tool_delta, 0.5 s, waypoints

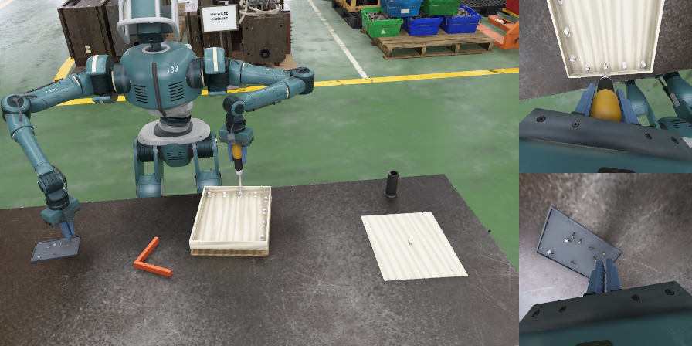R -686 990 1179, 0 100 0, 53 0 85, 6. L -113 853 1396, 0 100 0, -94 0 35, 36. Base. Camera 1035, -2 55 84, 100 4 0

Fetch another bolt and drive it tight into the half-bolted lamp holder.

R500500500500500500502 L502501500500500500464 B500500500
